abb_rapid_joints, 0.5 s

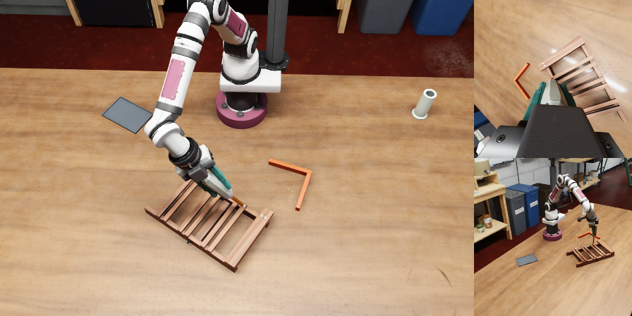R joints 19 29 95 6 77 -76, 407 -30 186, 3 43 -90, 37 -84 -39, 30. Camera 903 62 1084, -55 -5 -84, -6 100 -3
MoveAbsJ [18.8,29.3,94.9,6.0,77.2,-75.6], vmax, fine, tool0;
g_MoveTo 29.8;

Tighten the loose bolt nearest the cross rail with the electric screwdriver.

MoveAbsJ [9.1,16.2,107.5,0.6,61.0,-56.5], vmax, fine, tool0;
g_MoveTo 0.0;
